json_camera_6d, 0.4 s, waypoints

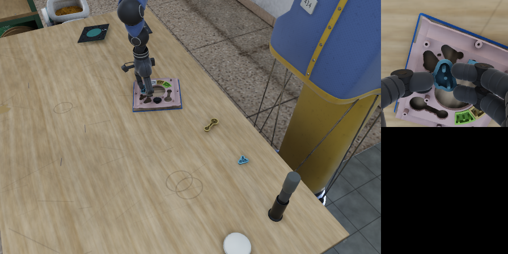R -192 -160 1303, 0 66 75, -38 -69 61, 22, tips 0 -25 159, 15 17 160, -15 22 160. Base. Camera 1696, 1 -66 -75
{"arm": {"position": [-0.192, -0.160, 1.303], "rotation": [-0.924, 0.285, -0.253, -0.381, -0.693, 0.611], "gripper": 0.022, "thumb": [0.000, -0.025, 0.159], "index": [0.015, 0.017, 0.160], "middle": [-0.015, 0.022, 0.160]}, "base": [0.000, 0.000, 0.000]}

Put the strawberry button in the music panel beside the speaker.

{"arm": {"position": [-0.188, -0.138, 1.301], "rotation": [-0.721, 0.517, -0.461, -0.693, -0.547, 0.470], "gripper": 0.007, "thumb": [0.000, -0.021, 0.157], "index": [0.015, 0.015, 0.159], "middle": [-0.015, 0.020, 0.159]}, "base": [0.000, 0.000, 0.000]}
